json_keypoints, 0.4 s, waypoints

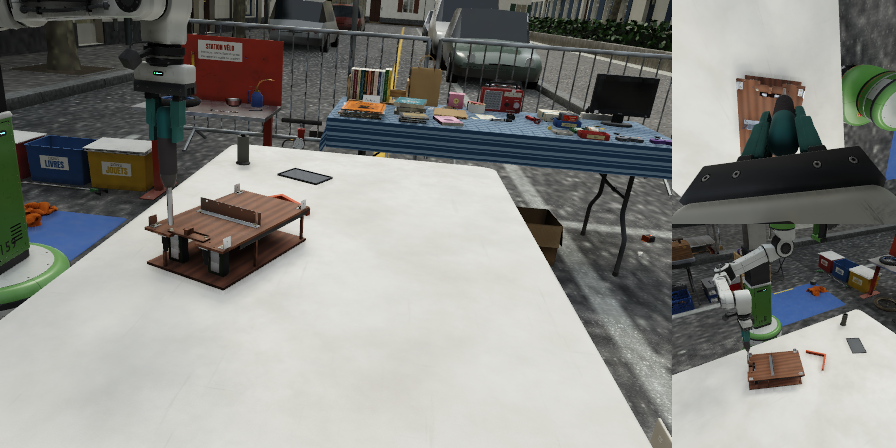R 638 -385 1033, -1 -4 -100, -100 6 0, 32. Base. Camera 1051 -1332 1266, -9 93 -36, 99 13 7
{"arm": {"points": [639.0, -380.1, 1153.3, 664.4, -386.8, 1033.3, 612.1, -383.5, 1033.5]}, "base": [0.0, 0.0, 0.000]}

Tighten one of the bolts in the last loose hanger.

{"arm": {"points": [745.4, -271.6, 1194.5, 756.1, -274.3, 1074.6, 736.5, -278.4, 1074.6]}}
